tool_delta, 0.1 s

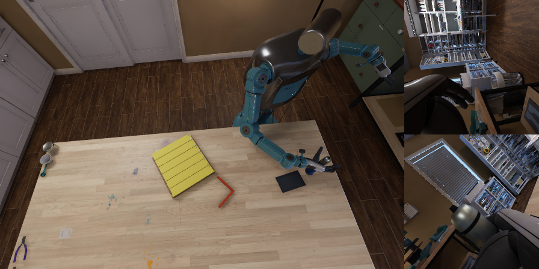R 633 995 347, 84 2 54, 54 7 -84, 96, tips 15 -12 123, 21 106 124, 4 107 126. L 1139 973 862, 79 61 -8, -1 15 99, 80, tips 15 1 125, 21 -94 126, 4 -94 125. Base. Camera 1157, -5 89 45, 100 6 0

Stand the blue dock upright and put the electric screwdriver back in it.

R501500478t500500500i500501500m500500500 L500500500t500500500i500500500m500500500 B500500500
